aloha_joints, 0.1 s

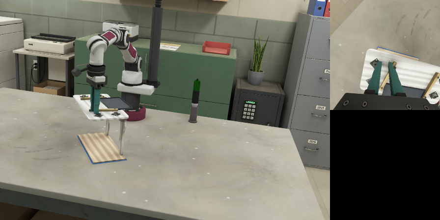R joints -1 53 43 -32 102 -167, 537 4 207, -1 -1 -100, -70 -72 1, 19. Camera 1778 473 669, -94 -15 -32, -19 98 9
[-0.010, 0.919, 0.752, -0.556, 1.781, -2.917, 0.23]

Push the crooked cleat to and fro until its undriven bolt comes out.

[-0.008, 0.916, 0.761, -0.551, 1.767, -2.930, 0.35]
